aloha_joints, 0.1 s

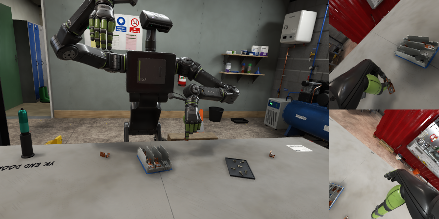R joints 102 39 -54 91 -110 109 -137, 515 -215 469, 0 0 -100, 100 0 0, 96, tips 15 -12 123, 21 106 124, 4 106 125, -13 107 122, -28 104 102. L joints 51 48 -69 128 32 -80 62, 420 133 94, -1 0 -100, -98 21 1, 0, tips 16 -37 124, 16 -57 126, 7 -45 65, -10 -42 58, -21 -41 53. Torso joints 400. Base. Camera 1237 -176 441, -94 22 -25, 21 98 6
[0.890, 0.841, -1.209, 2.233, 0.558, -1.389, 1.087, 0.00, 0.016, -0.037, 0.124, 0.016, -0.057, 0.126, 0.007, -0.045, 0.065, -0.010, -0.042, 0.058, -0.021, -0.041, 0.053, 1.785, 0.682, -0.948, 1.592, -1.913, 1.900, -2.394, 1.00, 0.015, -0.012, 0.123, 0.021, 0.106, 0.124, 0.004, 0.106, 0.125, -0.013, 0.107, 0.122, -0.028, 0.104, 0.102, 0.400, 0.000, 0.000, 0.000]

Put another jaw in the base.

[0.905, 0.627, -1.232, 2.172, 0.462, -1.585, 1.219, 0.00, 0.017, -0.045, 0.122, 0.017, -0.049, 0.123, 0.006, -0.045, 0.065, -0.011, -0.042, 0.058, -0.021, -0.040, 0.054, 1.785, 0.683, -0.947, 1.593, -1.913, 1.900, -2.394, 1.00, 0.015, -0.012, 0.123, 0.021, 0.106, 0.124, 0.004, 0.106, 0.125, -0.013, 0.107, 0.122, -0.028, 0.104, 0.102, 0.400, 0.000, 0.000, 0.000]
